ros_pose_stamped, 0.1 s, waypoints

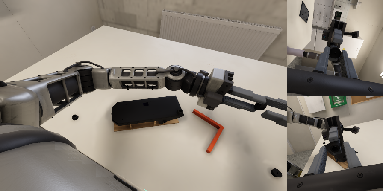R 400 -161 236, 0 100 0, 100 0 0, 37. L 400 -129 236, 0 -100 0, 0 0 100, 24. Base. Head 27 50. Camera 109 35 488, 57 29 -77, 45 -89 0
right_pose: {position: {x: 0.4001, y: -0.1606, z: 0.2364}, orientation: {x: -0.500, y: -0.501, z: -0.500, w: 0.499}}
right_gripper: {position: 0.0372}
left_pose: {position: {x: 0.4002, y: -0.1293, z: 0.2360}, orientation: {x: 0.707, y: 0.000, z: -0.001, w: 0.707}}
left_gripper: {position: 0.0242}
base: {forward: 0.0000, left: 0.0000, turn_left: 0.000}
head: {pan: 0.469, tilt: 0.873}

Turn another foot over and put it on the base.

right_pose: {position: {x: 0.4001, y: -0.1561, z: 0.2365}, orientation: {x: -0.500, y: -0.501, z: -0.500, w: 0.499}}
left_pose: {position: {x: 0.4002, y: -0.1293, z: 0.2361}, orientation: {x: 0.708, y: -0.001, z: 0.002, w: 0.707}}
left_gripper: {position: 0.0000}
base: {forward: -0.0004, left: 0.0000, turn_left: 0.000}
head: {pan: 0.466, tilt: 0.873}
